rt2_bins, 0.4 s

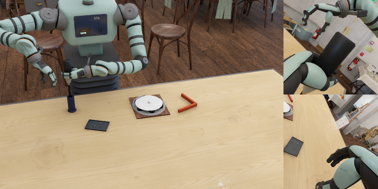R 505 -272 271, 0 0 -100, 76 65 0, 46, tips 13 10 105, 20 69 105, 6 69 105. L 338 -196 229, -63 -76 -15, -77 64 4, 0, tips 11 -36 103, 19 -50 103, 5 -42 103. Base. Camera 1898 -235 1050, -81 25 -53, 28 96 2

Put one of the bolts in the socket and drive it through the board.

0 128 128 128 128 128 128 108 128 128 128 128 128 128 128 128 128 128 128 150 128 128 128 255 128 128 128 128 128 128 128 128 128 128 128 128
